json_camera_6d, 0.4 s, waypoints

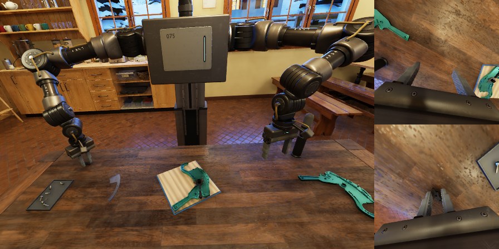R -511 191 848, -3 85 53, -55 43 -72, 23. L 341 110 647, 5 87 49, -96 17 -20, 80. Base. Camera 572, -5 -87 -49
{"right": {"position": [-0.511, 0.191, 0.848], "rotation": [0.832, 0.314, -0.457, -0.553, 0.425, -0.716], "gripper": 0.023}, "left": {"position": [0.341, 0.110, 0.647], "rotation": [0.258, 0.458, -0.850, -0.965, 0.171, -0.201], "gripper": 0.080}, "base": [0.000, 0.000, 0.000]}

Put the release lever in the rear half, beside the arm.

{"right": {"position": [-0.511, 0.191, 0.848], "rotation": [0.833, 0.306, -0.462, -0.553, 0.425, -0.716], "gripper": 0.018}, "left": {"position": [0.342, 0.110, 0.648], "rotation": [0.259, 0.459, -0.850, -0.965, 0.171, -0.201], "gripper": 0.080}, "base": [0.000, 0.000, 0.000]}
